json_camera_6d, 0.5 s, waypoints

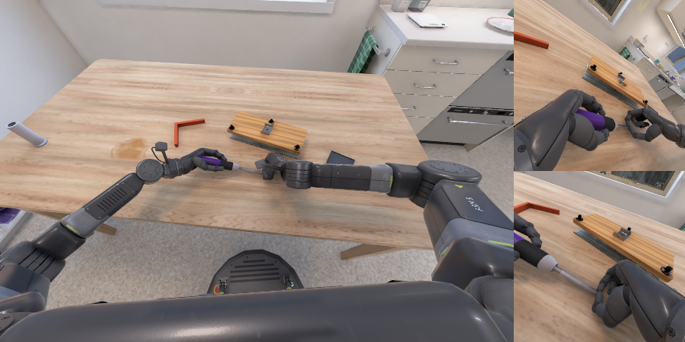R 26 7 662, -39 47 79, 3 -85 52, 0, tips 18 38 106, 19 51 108, 7 44 66, -10 42 58, -22 41 53. L -126 -25 619, 93 29 23, -6 72 -69, 23, tips 15 -27 124, 23 -65 125, 6 -65 125, -10 -43 56, -22 -42 51. Base. Head -3 53. Camera 561, 1 -54 -84
{"right": {"position": [0.026, 0.007, 0.662], "rotation": [-0.922, -0.226, -0.313, 0.033, -0.853, 0.521], "gripper": 0.000, "thumb": [0.018, 0.038, 0.106], "index": [0.019, 0.051, 0.108], "middle": [0.007, 0.044, 0.066], "ring": [-0.010, 0.042, 0.058], "little": [-0.022, 0.041, 0.053]}, "left": {"position": [-0.126, -0.025, 0.619], "rotation": [0.363, -0.628, -0.689, -0.058, 0.723, -0.689], "gripper": 0.023, "thumb": [0.015, -0.027, 0.124], "index": [0.023, -0.065, 0.125], "middle": [0.006, -0.065, 0.125], "ring": [-0.010, -0.043, 0.056], "little": [-0.022, -0.042, 0.051]}, "base": [0.000, 0.000, 0.000], "head": [-0.059, 0.922]}

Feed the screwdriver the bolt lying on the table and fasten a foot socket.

{"right": {"position": [0.025, 0.008, 0.663], "rotation": [-0.922, -0.226, -0.314, 0.032, -0.853, 0.521], "gripper": 0.000, "thumb": [0.018, 0.041, 0.104], "index": [0.020, 0.049, 0.107], "middle": [0.007, 0.044, 0.065], "ring": [-0.010, 0.042, 0.058], "little": [-0.022, 0.041, 0.053]}, "left": {"position": [-0.125, -0.025, 0.619], "rotation": [0.363, -0.627, -0.689, -0.055, 0.724, -0.688], "gripper": 0.009, "thumb": [0.018, -0.048, 0.117], "index": [0.022, -0.055, 0.122], "middle": [0.007, -0.056, 0.121], "ring": [-0.010, -0.042, 0.056], "little": [-0.022, -0.042, 0.051]}, "base": [0.000, 0.000, 0.000], "head": [-0.059, 0.922]}
